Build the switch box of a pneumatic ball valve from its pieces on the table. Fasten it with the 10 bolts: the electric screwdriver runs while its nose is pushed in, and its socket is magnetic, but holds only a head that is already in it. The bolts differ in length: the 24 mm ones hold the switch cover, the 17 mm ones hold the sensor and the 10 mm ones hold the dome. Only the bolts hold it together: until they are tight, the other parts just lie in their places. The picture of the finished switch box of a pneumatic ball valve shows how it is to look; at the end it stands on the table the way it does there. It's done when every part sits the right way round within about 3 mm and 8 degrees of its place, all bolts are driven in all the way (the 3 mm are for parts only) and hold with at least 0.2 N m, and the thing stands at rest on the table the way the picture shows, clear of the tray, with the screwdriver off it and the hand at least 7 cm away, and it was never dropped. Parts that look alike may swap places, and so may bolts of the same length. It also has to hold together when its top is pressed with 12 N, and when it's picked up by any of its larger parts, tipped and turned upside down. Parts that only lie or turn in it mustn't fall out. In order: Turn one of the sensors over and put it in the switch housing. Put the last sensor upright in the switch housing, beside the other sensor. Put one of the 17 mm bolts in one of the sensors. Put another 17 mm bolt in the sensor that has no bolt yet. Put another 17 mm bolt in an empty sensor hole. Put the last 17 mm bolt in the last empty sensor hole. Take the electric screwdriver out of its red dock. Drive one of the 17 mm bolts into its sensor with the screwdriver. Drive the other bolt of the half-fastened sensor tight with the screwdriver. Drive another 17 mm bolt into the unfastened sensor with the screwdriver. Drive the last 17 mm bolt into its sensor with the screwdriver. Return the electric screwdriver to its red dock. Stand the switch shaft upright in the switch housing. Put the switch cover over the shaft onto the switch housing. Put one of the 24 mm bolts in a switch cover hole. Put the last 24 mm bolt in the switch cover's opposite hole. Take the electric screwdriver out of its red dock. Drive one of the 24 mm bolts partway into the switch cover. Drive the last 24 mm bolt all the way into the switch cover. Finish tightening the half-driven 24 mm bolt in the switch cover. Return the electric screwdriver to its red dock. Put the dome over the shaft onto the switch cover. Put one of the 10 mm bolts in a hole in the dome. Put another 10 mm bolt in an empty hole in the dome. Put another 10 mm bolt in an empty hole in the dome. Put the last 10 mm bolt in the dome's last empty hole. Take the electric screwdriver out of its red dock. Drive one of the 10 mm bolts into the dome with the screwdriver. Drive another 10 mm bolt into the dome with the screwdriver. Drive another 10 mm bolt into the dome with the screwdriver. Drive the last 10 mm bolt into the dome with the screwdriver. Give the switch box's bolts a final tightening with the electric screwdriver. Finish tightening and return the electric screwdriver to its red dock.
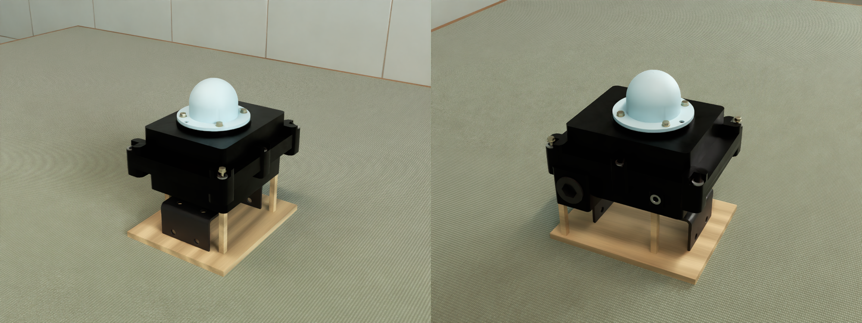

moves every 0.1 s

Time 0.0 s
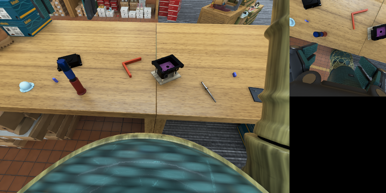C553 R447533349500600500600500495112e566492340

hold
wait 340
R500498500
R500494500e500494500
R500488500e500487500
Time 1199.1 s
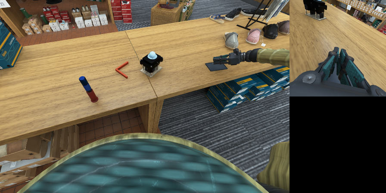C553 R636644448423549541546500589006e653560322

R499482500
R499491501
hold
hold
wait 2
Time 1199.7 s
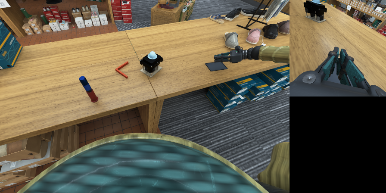C553 R635641448423549540546500589006e654557321

R497499501 B494500506
R486499508500498500500 B480500520
R467498517500496500500 B465499535
R453496522500495500500 B456498545
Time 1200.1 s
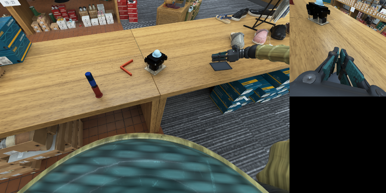C553 R628642451421548538544501590006e648558325

R454496521500496499500 B455498546
R473498512500498499500 B460499539
R503499497501501500500 B472499526
R533501483501503501500
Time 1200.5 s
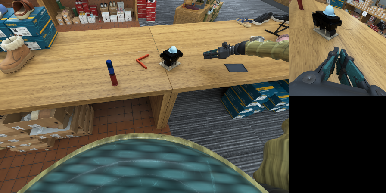C553 R620639457420549535541500591006e647558331

R549506478500505501500
R543505479499505500500
R520496486500503500500
R504494493
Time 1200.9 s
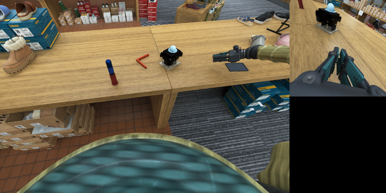C553 R632641449422548540546500589006e650557322

R498498498
R498500499
hold
hold
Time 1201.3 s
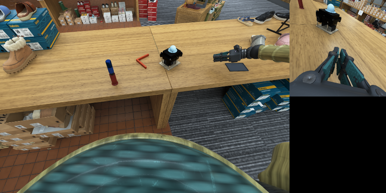C553 R632641448422548540546500589006e650556320

R501501499
R503502499
hold
hold
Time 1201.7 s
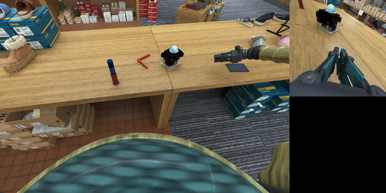C553 R635641448422548540546500589006e654557321

hold
hold
hold
hold
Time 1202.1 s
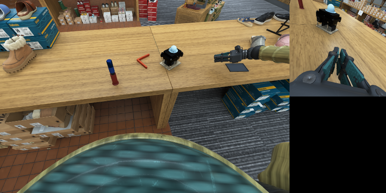C553 R635641448422548540546500589006e653557321

R499500500
hold
hold
hold
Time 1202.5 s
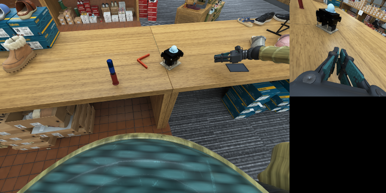C553 R635641448422548540546500589006e653558321

hold
hold
hold
hold
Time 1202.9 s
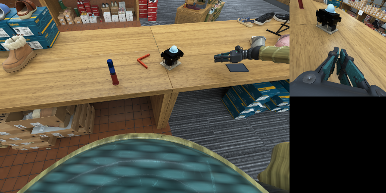C553 R635641448422548540546500589006e654557321

hold
hold
hold
hold
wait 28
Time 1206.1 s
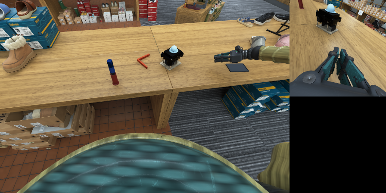C553 R635641448422548540546500589006e654557321

R498498500498500496500
R497496501495500491500
R495493502493500487500
R493493503492500484500
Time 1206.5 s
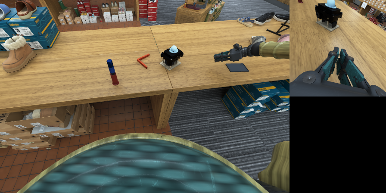C553 R635640448428559537546501589006e651551322

R493494503491501482500
R493495502491502483500
R492494503491504483500
R489494503490505483500
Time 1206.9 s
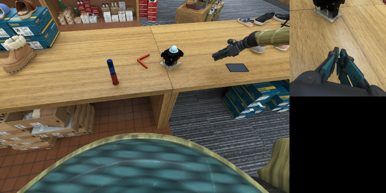C553 R632638449446579530549500587006e641536328

R487493504490507485500
R486494504491510486500
R486494505492513488500
R485493505492515490500
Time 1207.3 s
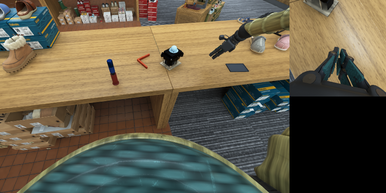C553 R627635451467591525562500579006e625521335

R483493504493516492500
R482492504495517494500
R483493503496518496500
R484493504497518498500
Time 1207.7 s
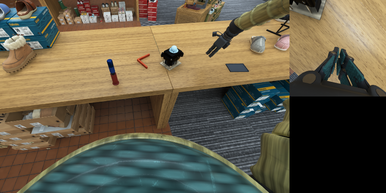C553 R620632453482595524580500561006e609512340

R484493504497518498500
R484493504497518498500
R484493504497519498500
R484493504497519499500
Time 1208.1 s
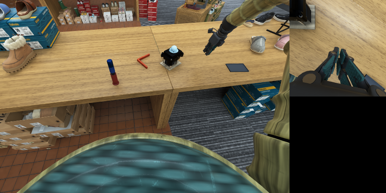C553 R614629455490597524593500536006e594507344

R484493504497519499500
R484493504497518499500e460495509
R484494503497518499500
R485494503497518499500
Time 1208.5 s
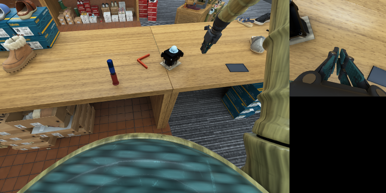C553 R607627456498598521600500509006e578505348

R486494503497519500500
R486494503498519500500
R485494503497518500500
R485494503497518500500
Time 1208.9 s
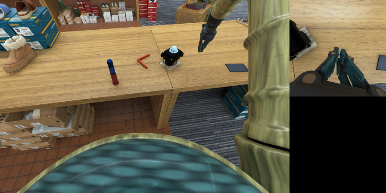C553 R601624458503598517598500481006e565506350

R486494502497519501500
R486495502497519501500
R487494502497518501500
R485493503498518501500
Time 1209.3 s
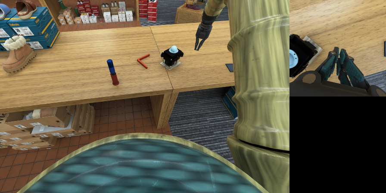C553 R595622459506599512589500454006e554508352

R486494502498518501500
R486495502497518501500
R486494502498518502500
R486494501498519502500
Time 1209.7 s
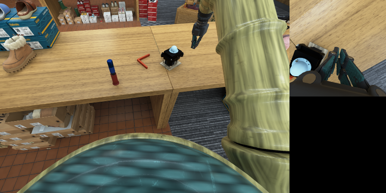C553 R589620460506600507573500432006e547511353

R486492501498519502500
R485493501498518502500e486507502
R486495501498518503500
R485496501499518503500
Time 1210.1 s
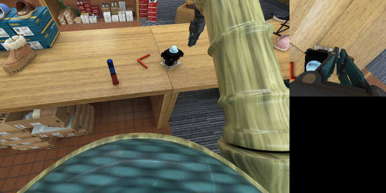C553 R583616460504600502551500414006e542513354

R487494500499519502500
R486493499499519503500
R484493500499518503500
R484493499499518503500
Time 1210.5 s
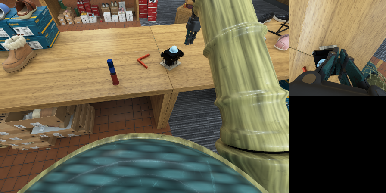C553 R576614460501600500525500403006e538514354

R484494499499518503500
R484493499500518503500
R484494499500519503500
R485495499500518504500
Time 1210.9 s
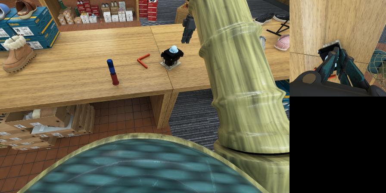C553 R569611460496600500497500400006e533513353

R489505499500514507500e509495499
R495517499501508511500
R501523499502503510500
R501522500
